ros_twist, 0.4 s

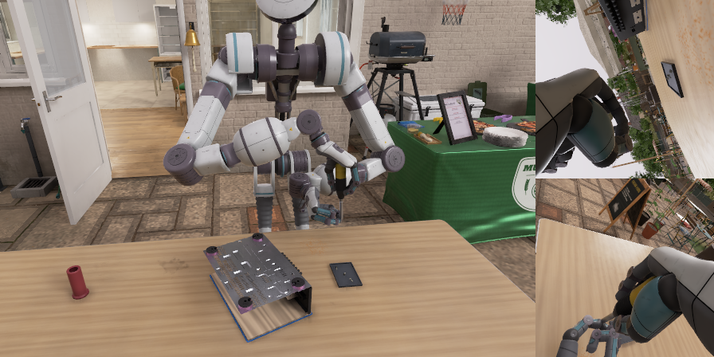R 447 123 249, 4 1 -100, 58 82 3, 25, tips 21 34 153, 35 77 154, 9 80 153. L 458 134 128, 57 81 -16, -82 54 -16, 0, tips 25 -51 133, 28 -65 135, 9 -55 79. Base. Camera 1485 -258 782, -90 11 -42, 13 99 -1

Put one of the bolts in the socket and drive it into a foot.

right_twist: {linear: {x: 0.000, y: 0.000, z: 0.000}, angular: {x: 0.00, y: 0.00, z: 0.00}}
right_gripper: {position: 0.010}
right_thumb: {thumb_x: 0.000, thumb_y: 0.000, thumb_z: 0.000}
right_index: {index_x: 0.000, index_y: 0.000, index_z: 0.000}
right_middle: {middle_x: 0.000, middle_y: 0.000, middle_z: 0.000}
left_twist: {linear: {x: 0.000, y: 0.000, z: 0.000}, angular: {x: 0.00, y: 0.00, z: 0.00}}
left_gripper: {position: 0.000}
left_thumb: {thumb_x: 0.000, thumb_y: 0.000, thumb_z: 0.000}
left_index: {index_x: -0.002, index_y: -0.003, index_z: 0.001}
left_middle: {middle_x: 0.000, middle_y: 0.003, middle_z: 0.010}
cmd_vel: {linear: {x: 0.000, y: 0.000}, angular: {z: 0.000}}
